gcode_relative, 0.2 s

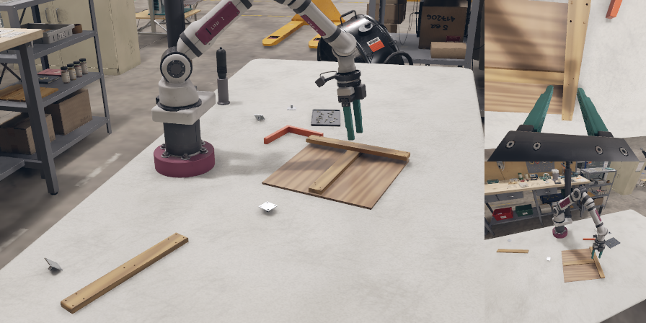R 451 170 834, 17 -3 -98, 26 97 1, 48. Camera 624 -1317 1419, -30 86 -41, 95 31 -4

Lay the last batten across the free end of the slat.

G91 G1 X-2.1 Y-34.1 Z14.1 A0.5 B0.3 C-4.4 S49.9
